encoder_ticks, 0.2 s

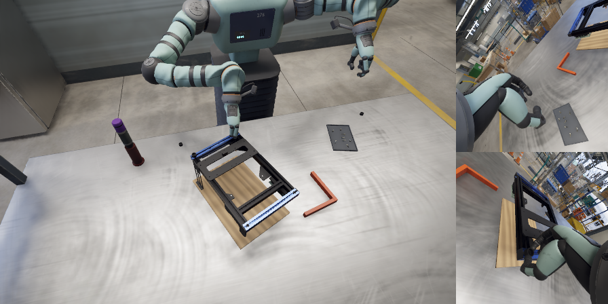R joints 67 53 -56 112 75 -110 117, 547 -171 138, 0 0 -100, 97 -26 0, 6, tips 15 25 91, 15 50 91, 6 36 58. L joints 88 81 -57 118 102 -93 88, 520 242 302, 0 0 -100, -100 0 0, 16, tips 14 -19 91, 14 -59 92, 6 -37 62. Torso joints 209. Base. Camera 1114 -291 744, -63 10 -77, 20 98 -4
2813,2655,1416,3318,2905,798,3375,6,15,25,91,15,50,91,6,36,58,3046,2975,1396,3389,3204,985,3049,16,14,-19,91,14,-59,92,6,-37,62,209,0,0,2048

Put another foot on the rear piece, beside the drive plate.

2811,2656,1416,3318,2904,800,3374,9,15,22,91,15,51,91,6,36,58,3046,2975,1396,3389,3204,985,3048,16,14,-19,91,14,-59,92,6,-36,61,208,0,0,2048
